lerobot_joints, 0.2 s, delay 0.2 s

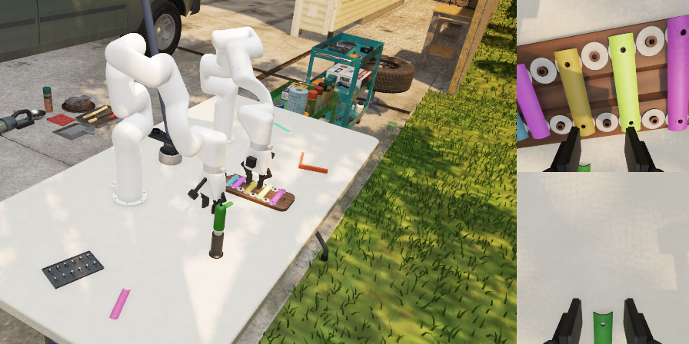R joints 13 -8 3 161 2 27 117, 356 -243 48, 0 0 -100, -98 21 0, 40. L joints 73 23 -29 117 16 43 116, 425 -34 75, 0 0 -100, 99 -13 0, 43. Camera 1058 -1475 1010, -35 80 -49, 88 46 12
{"right_j1.pos": 13.1, "right_j2.pos": -8.4, "right_j3.pos": 3.4, "right_j4.pos": 161.4, "right_j5.pos": 1.5, "right_j6.pos": 27.3, "right_j7.pos": 116.9, "right_grip.pos": 45, "left_j1.pos": 72.7, "left_j2.pos": 23.2, "left_j3.pos": -29.2, "left_j4.pos": 117.0, "left_j5.pos": 16.2, "left_j6.pos": 43.4, "left_j7.pos": 116.1, "left_grip.pos": 48}

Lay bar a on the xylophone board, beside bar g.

{"right_j1.pos": 13.2, "right_j2.pos": -7.1, "right_j3.pos": 3.7, "right_j4.pos": 161.4, "right_j5.pos": 1.5, "right_j6.pos": 26.1, "right_j7.pos": 117.3, "right_grip.pos": 45, "left_j1.pos": 75.9, "left_j2.pos": 28.1, "left_j3.pos": -25.1, "left_j4.pos": 112.0, "left_j5.pos": 16.9, "left_j6.pos": 43.3, "left_j7.pos": 119.4, "left_grip.pos": 51}
